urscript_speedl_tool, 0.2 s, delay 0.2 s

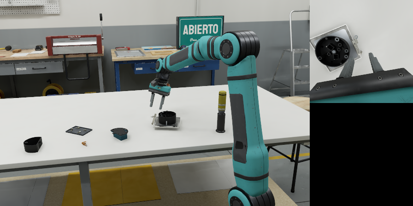R -4 516 1497, -23 97 -9, -93 -20 30, 44. Camera 607, -1 32 95, 100 2 0

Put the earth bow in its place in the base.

speedl(in_tool([-0.007, -0.012, 0.018, 0.03, 0.16, -0.17]), a=5)
rq_move(167)
